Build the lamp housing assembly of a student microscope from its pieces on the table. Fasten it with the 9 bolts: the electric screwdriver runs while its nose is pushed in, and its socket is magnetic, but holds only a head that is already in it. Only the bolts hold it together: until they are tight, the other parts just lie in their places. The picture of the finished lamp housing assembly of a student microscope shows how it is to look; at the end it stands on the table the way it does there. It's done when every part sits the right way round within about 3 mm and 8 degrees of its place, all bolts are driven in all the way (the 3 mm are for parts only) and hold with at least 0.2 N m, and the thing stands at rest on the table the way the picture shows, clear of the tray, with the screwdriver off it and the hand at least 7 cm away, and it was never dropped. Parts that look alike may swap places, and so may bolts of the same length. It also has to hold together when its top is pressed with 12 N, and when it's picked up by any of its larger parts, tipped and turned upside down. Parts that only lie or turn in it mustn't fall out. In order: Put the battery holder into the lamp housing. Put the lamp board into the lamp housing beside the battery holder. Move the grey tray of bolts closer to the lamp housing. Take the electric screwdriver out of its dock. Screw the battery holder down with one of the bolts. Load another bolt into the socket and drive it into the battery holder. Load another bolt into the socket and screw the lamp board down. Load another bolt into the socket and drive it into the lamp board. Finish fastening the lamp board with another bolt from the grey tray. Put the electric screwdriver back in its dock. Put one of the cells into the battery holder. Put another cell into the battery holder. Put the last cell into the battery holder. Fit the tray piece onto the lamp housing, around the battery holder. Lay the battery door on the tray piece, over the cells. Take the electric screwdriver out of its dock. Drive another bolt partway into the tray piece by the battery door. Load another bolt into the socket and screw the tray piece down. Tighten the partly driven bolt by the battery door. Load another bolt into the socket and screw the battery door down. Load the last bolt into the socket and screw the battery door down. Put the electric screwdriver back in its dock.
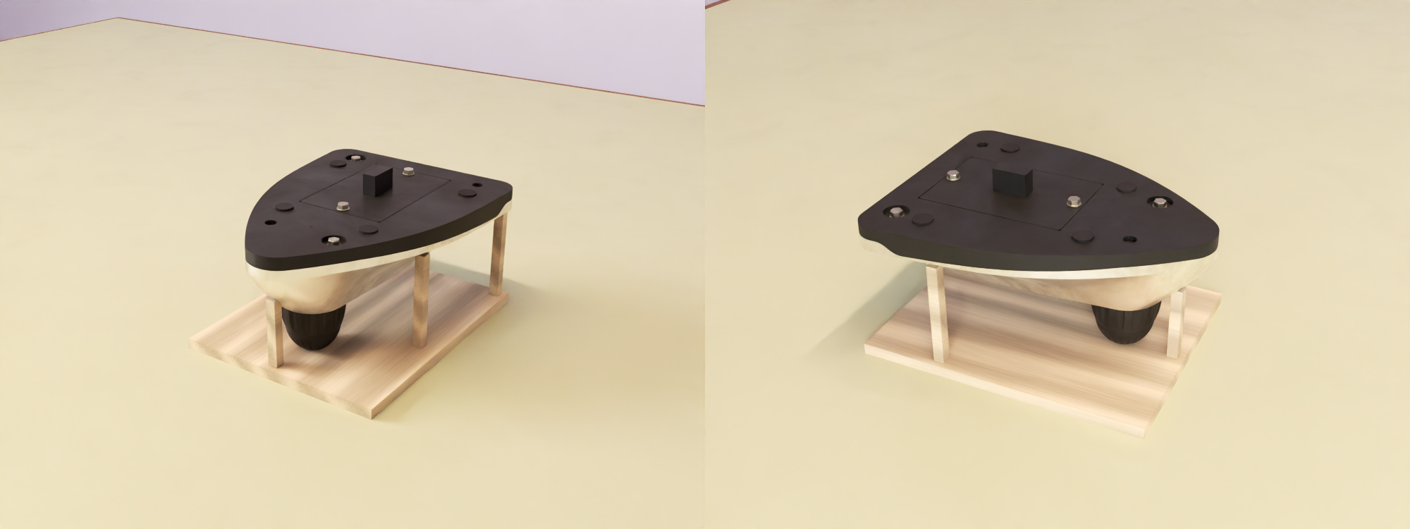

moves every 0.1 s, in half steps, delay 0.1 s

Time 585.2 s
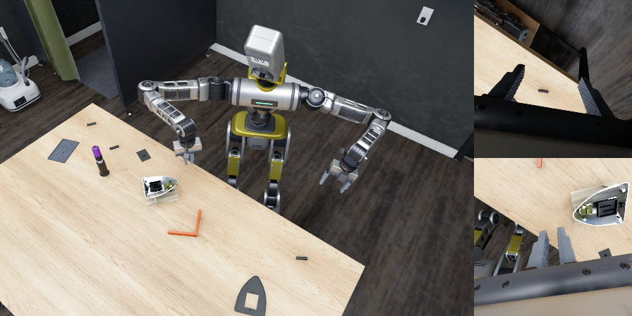C550 R459804495500600500404500472015e413754551 L613810473476597493594521472085e666768535

Re500492504 L607494518496536488500
L607492518496538488504
L607492518496538488500
R500502502500500500500 L605494518498538488505
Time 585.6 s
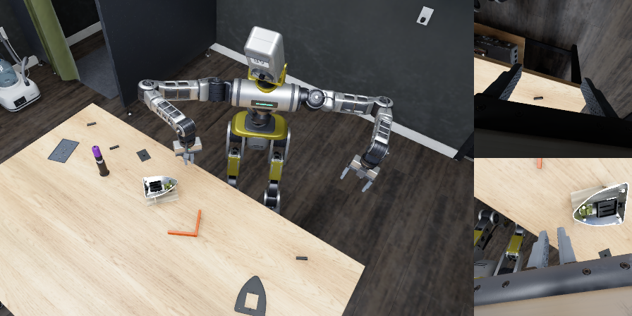C550 R459804495500600500404500472015e413753551 L640808477484599495581511442093e670760547

L605494518498538488500
R500500500 L607492518498538490504
L607492518498538490500e501494518
L607492518499538488504
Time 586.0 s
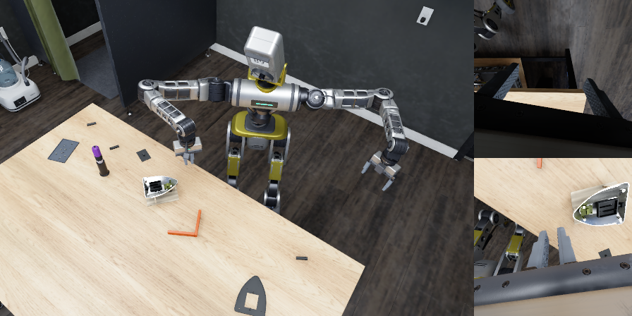C550 R459804496500600500404500472015e413753551 L663806481490599497562504421102e670755555

L607492516499538488500
L603494516500536490504
L591496514500532492500
L571496511502526492500
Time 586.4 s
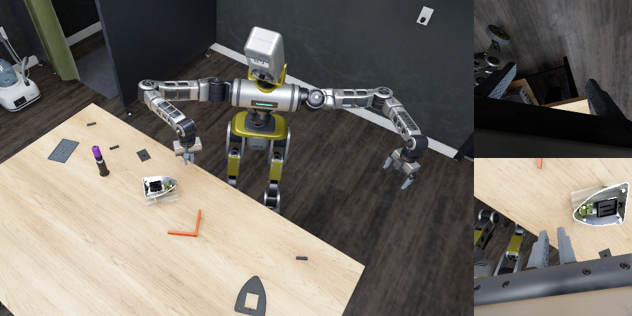C550 R459804496500600500404500472015e413754551 L686805485497600498538500407110e670755556

L546496506502518494500
L524498501500510496500
L510500500
hold
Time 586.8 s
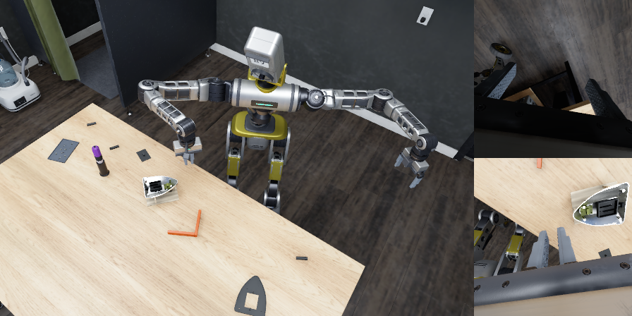C550 R459804495500600500404500472015e413754551 L695804487500600499527499404110e670755555

hold
hold
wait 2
R498500502 L498500496 B495500494
R492500508500502500500 L489500484500502500500 B487500484
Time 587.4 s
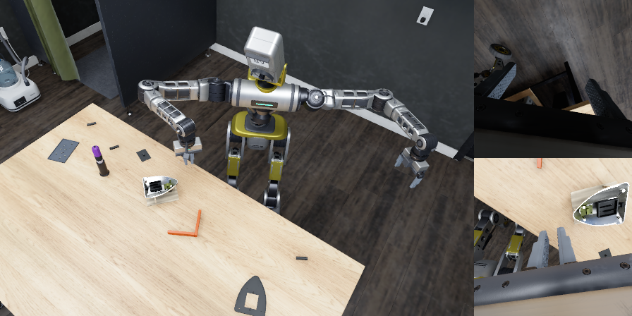C550 R459804496500600500404500472015e413754551 L695804487500600499527499404110e670756555

R483498521500506500500 L479498471500506500500 B477501472
R475498529498510500500 L470498459500508500500 B468501462
R475500531498510500500 L464500455500510500500 B460501452
R477500531500508500500 L462500460500510500500 B454502443
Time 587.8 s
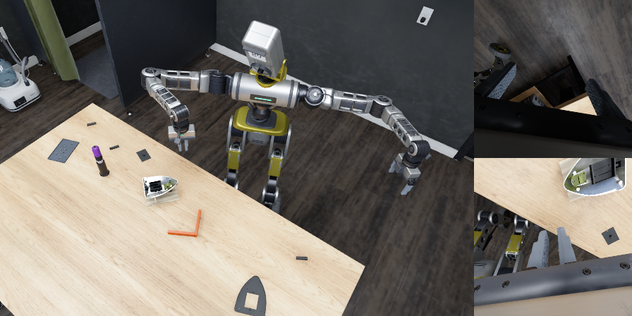C550 R451804515500600500401500484015e412756576 L684804478500600499515499401110e669759548

R479500531500508500500 L465500465500508500500 B448503436
R485498527500508500500 L469500469498506500500 B443504431
R491498522500506500500 L473500479498506500500e489506478 B440504427
R495500518500504500500 L477500485 B439505424
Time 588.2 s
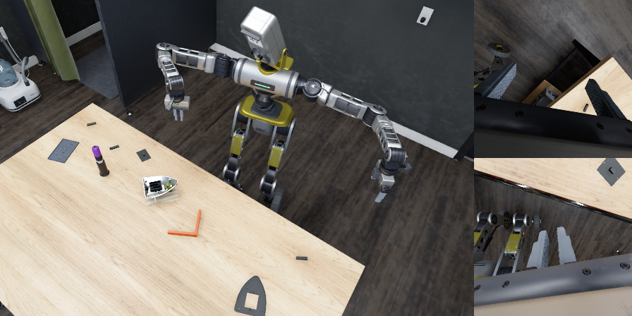C550 R442804563500600499400501509015e420759631 L658804468500600499490499401110e661765538

R497502514 L484500489500504500500 B438505424
L490502494 B439504425
R500498500 L500500500 B442504428
R500498494 L508500502500498500500 B446504432
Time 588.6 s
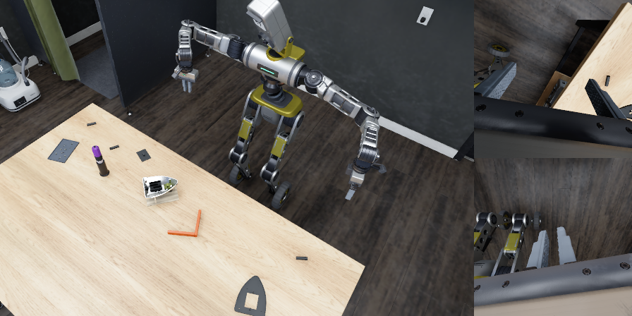C550 R447805617500600499406501534015e444760688 L631804469499600500464499407110e653766536

R501500484502498500500 L520502503500496500500 B450503439
R503500478502496500500 L530502507500496500500 B456502447
R501500474500494500500 L536500508500494500500 B464501456
R499500468500492500500 L542502506500492500500 B473501465
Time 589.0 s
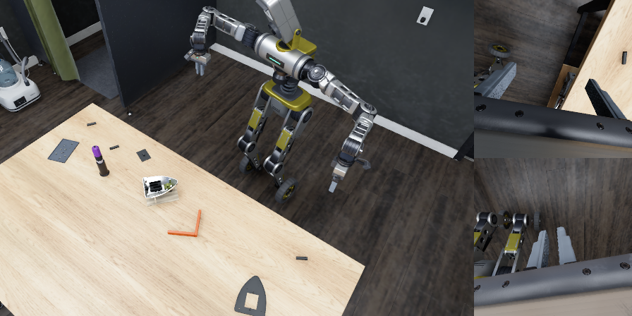C550 R461804654500600500413500550015e469758725 L617804477499600500449499414110e650764539

R498500464500492500500 L548502506500492500500 B481501476
R498500460500492500500 L554502508500492500500e535478527 B490500487
R498500462500490500500 L557500512500492500500 B499500495
R497502470500492500500 L542500508500492500500 B506500494
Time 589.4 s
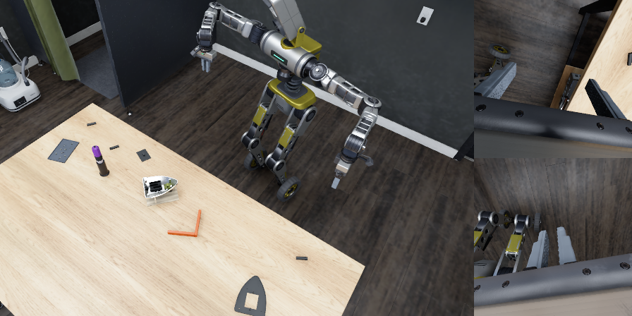C550 R468804661500600499414500551015e478756733 L623804482500600499448499415110e655759545

L514500501 B512500486
R500500508500502500500 L486500497500502500500 B518499477
R499500522500506500500 L466500493500506500500 B524499469
R501502524500508500500 L460500492500508500500 B530499462
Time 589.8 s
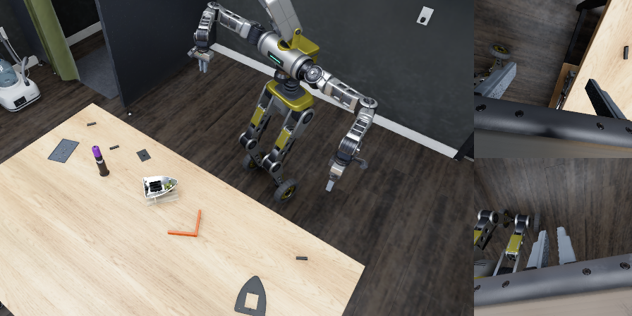C550 R464804661500600499416500554015e475755731 L611804476499600499445499417110e649757541

R503502522500506500500 L462502492500506498500 B536499456
R503500522500506500500 L464502494500506498500 B541498450
R505500522500506498500 L464500498500506500500 B545497444
R507500520500506498500 L464498500500506500500e474510489 B550497438
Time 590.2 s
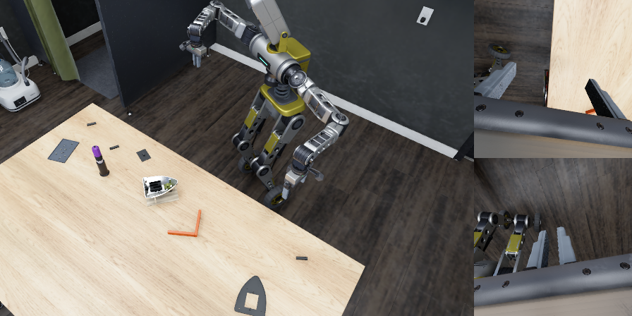C550 R454804673500600499428500569015e478757740 L563804464499600499429499429110e615762521

R507502518502504500500 L466500501500504500500 B554497433
R507502516502504500500 L470502501500504500500 B557496429
R509502514500504500500 L474500503500504500500 B559496426
R507500514500504500500 L478498505500504500500 B562496423
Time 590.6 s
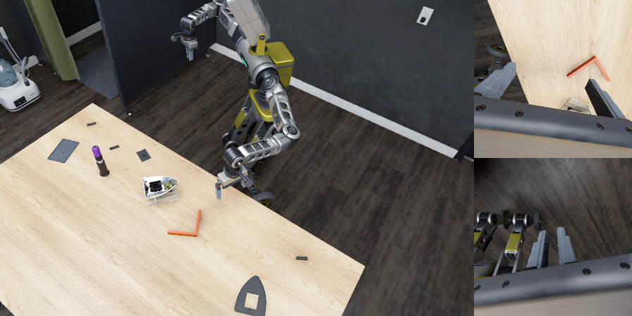C550 R443804690500600500447500585015e482758748 L496804460499600500414499449110e561765503

R506500510500504500500 L484500505 B564495420
R504500506 L484500505498502500500e492496500 B565495419
R504502506e506506502 L488498506498502500500 B565495419
R504502504 Le498498500 B565495419
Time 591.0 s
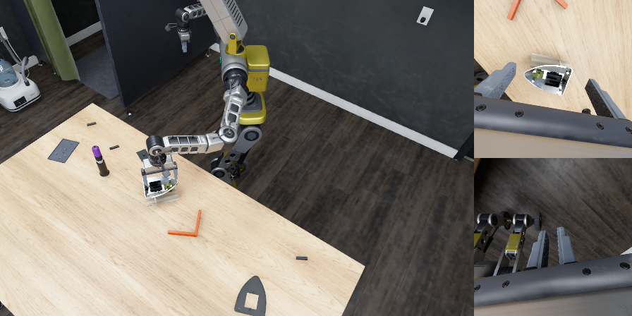C550 R433804709499600500472500596015e488759755 L423804473499600500404499473110e498766497

B565495419
B564495421
R498502498 L504500498 B562496423
R494500498 L508500494 B559496426
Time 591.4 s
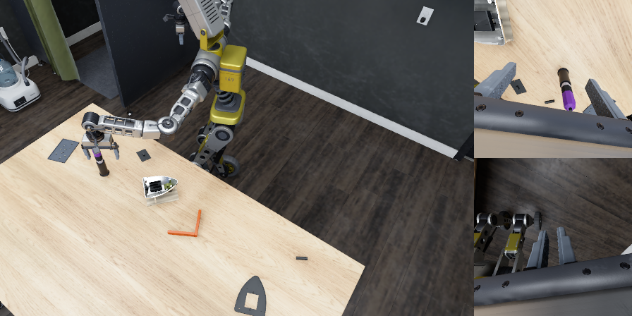C550 R428805729499600500496500600015e492759760 L359804503499600500400499498110e437766508

R494498496500498500500 L512500490500498500500 B556496430
R492500496 L515498487500496500500 B552497435
R488500497500496500500 L515498483500496502500 B548497440
R486500497500496500500 L515500479500496502500 B544498445
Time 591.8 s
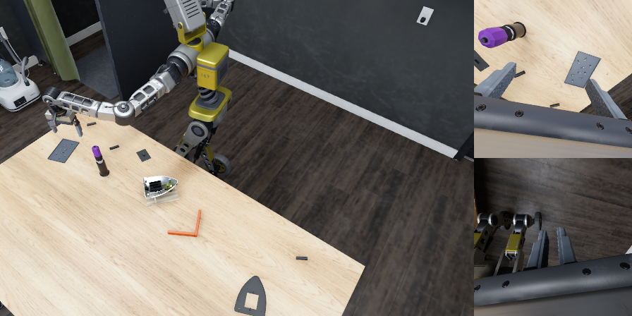C550 R425805746499600500516500599015e494758764 L314804537500600500402500517110e389765528

R484500497500496500500 L517498477500496500500 B540498451
R482500495500494500500 L519498475500494500500 B534499458
R482498495500494500500 L519500473500494500500 B528499465
R480498495500494500500 L521500467500494500500e523490483 B523500472
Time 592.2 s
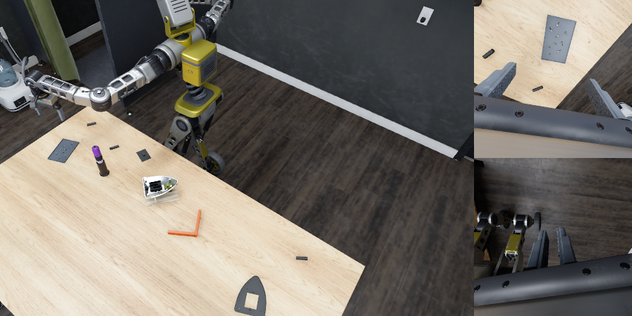C550 R422805757500600500525500597015e493757768 L292804560499600500404499527110e362762545

R478500495500494500500 L521500465500494500500 B517500479
R476500495500494500500 L519500465502494500500 B510500487
R478498495500494500500 L521498465502494500500 B504500494
R478498495500494500500 L521498465500494500500
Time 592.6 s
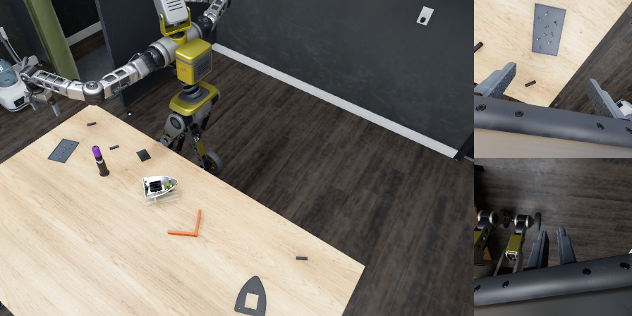C550 R418805762500600500528500596015e490756771 L284805567500600500404500529110e354759551

R480500495500494502500 L515500471500494500500
R486500497 L509500484
R494500500500498500500e494490500 L506500492
R498500500
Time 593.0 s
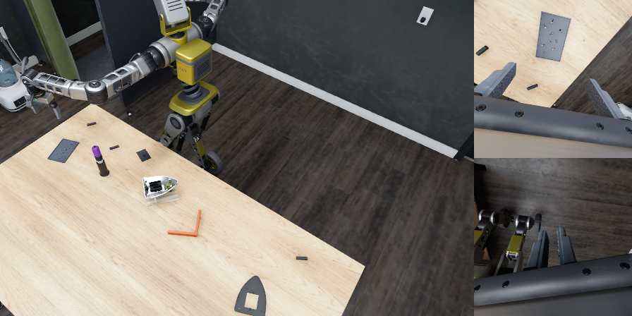C550 R414804761499600500524501597015e486755772 L287804562499600500403499526110e358755549

L500500498
hold
hold
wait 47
L500504500
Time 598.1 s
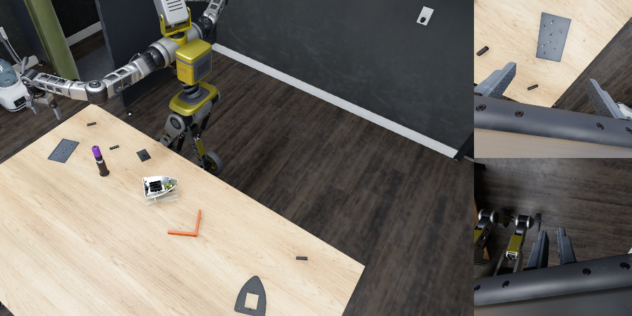C550 R414804761500600499524501597015e485753772 L287804561500600500403499526110e358756549

L500514498
L502530498
L502554496
L502576494
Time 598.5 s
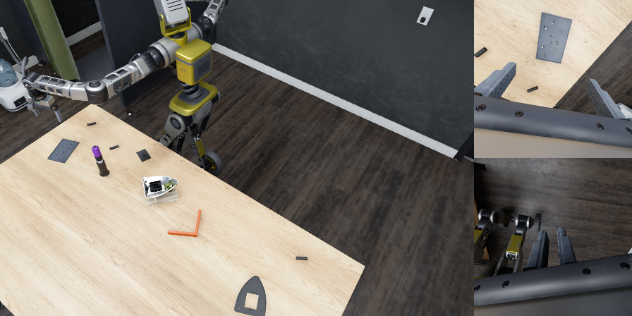C550 R414804761500600499524501597015e485753772 L287809561500600500403499526110e358755548

L502594492500498500500
L500602490
L500604490
L502600492
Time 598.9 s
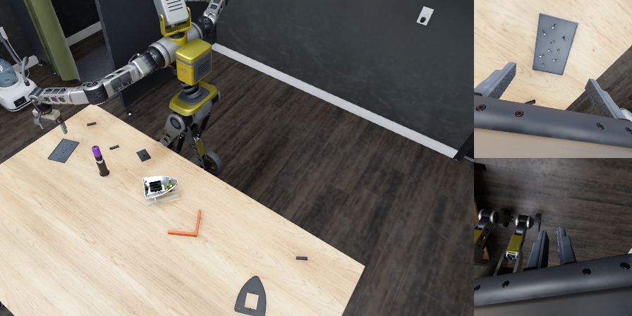C550 R414804761500600499524501597015e485753772 L287830559500600500403500525110e357757549

L502590494
L502576494
L502552496
L500530498
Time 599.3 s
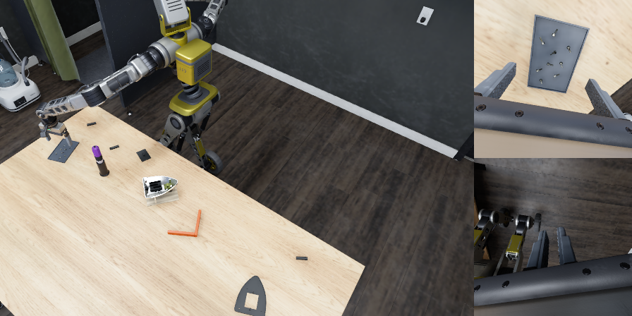C550 R414804761500600499524501597015e485753772 L288849558500600500403500525110e353762552

L500512500
L500502500500498500500
hold
hold
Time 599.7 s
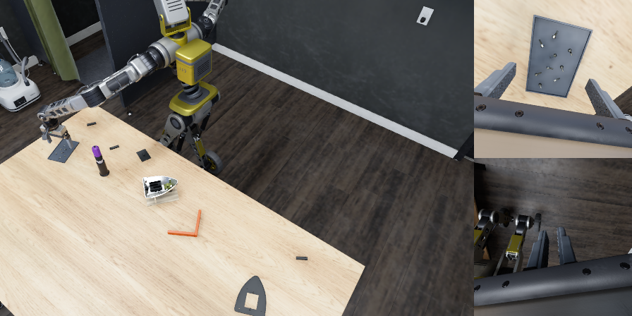C550 R414804761500600499524501597015e485753772 L288852557500600500403500524110e352764553

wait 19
L500506500
L500516500
L500528500
L498538500
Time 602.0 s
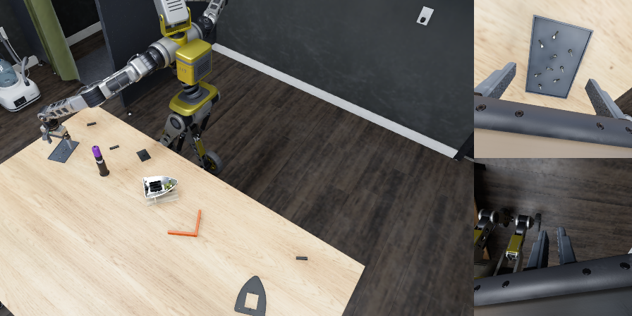C550 R414804761500600499524501597015e485753772 L288853557500600500403500524110e352765553

L498540500
L500538502
L500526500
L500514500
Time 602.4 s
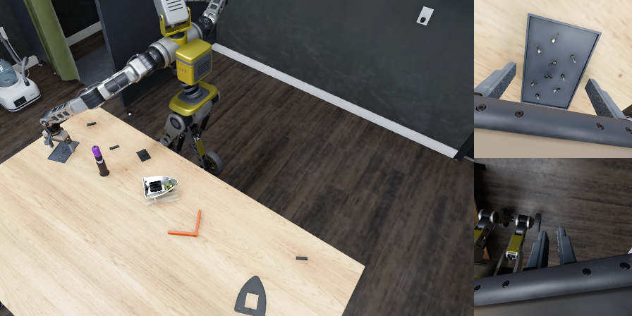C550 R414804761500600499524501597015e485753772 L288861557500600501403500524110e350769555

L500508500
hold
L500502500
L500500500500500500496
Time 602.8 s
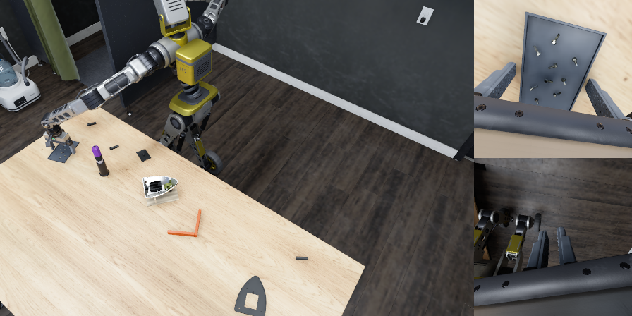C550 R414804761500600499524501597015e485753772 L288864558500600501403500524110e349771556

hold
L500500500500500500496
hold
L500500500500500500496
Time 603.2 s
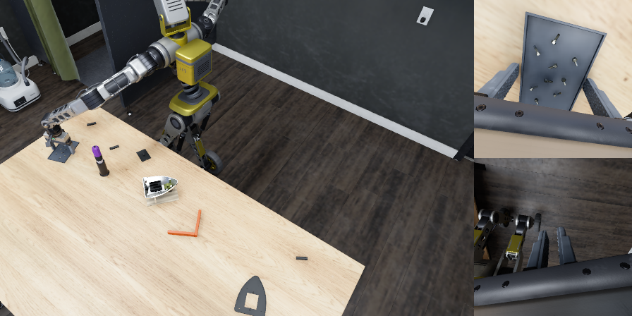C550 R414804761500600499524501597015e485753772 L288864558500600501403500524101e349771556

hold
L500500500500500500496
hold
L500500500500500500496
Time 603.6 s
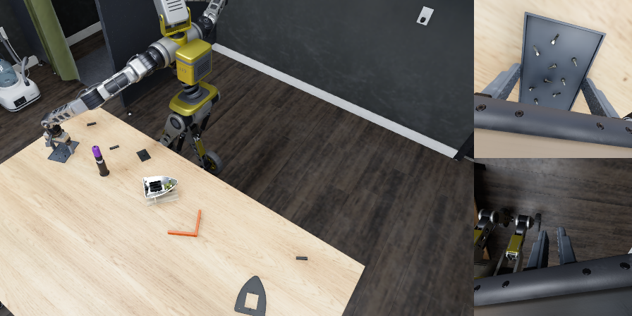C550 R414804761500600499524501597015e485753772 L287864558500600501403499524096e349771556

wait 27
L500498500
L500492500
L500482500
L500470500
L500456506500504500500
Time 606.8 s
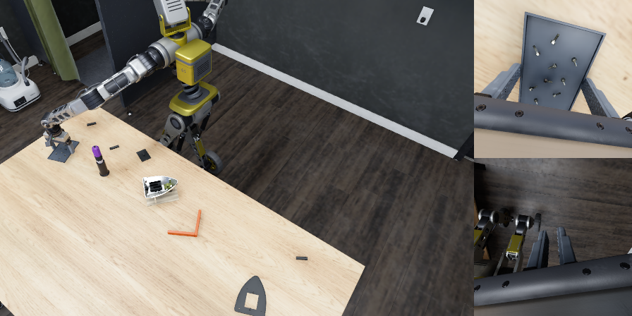C550 R414804760500600500524500597015e485754772 L288863558500600501403500524096e349770556

L503454516500508500500
L507462534500514500500
L512472550500522500500
L515478561500528500500
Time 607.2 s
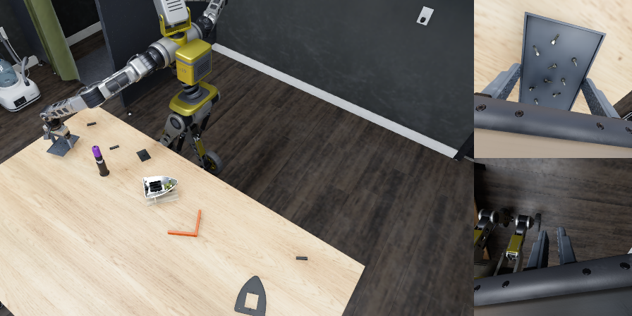C550 R414804760500600500524500597015e485753772 L289855563500600500405500533096e351766553

L515478567500532500500
L515478571502534500500
L517478573502534500500
L517480573502534500500
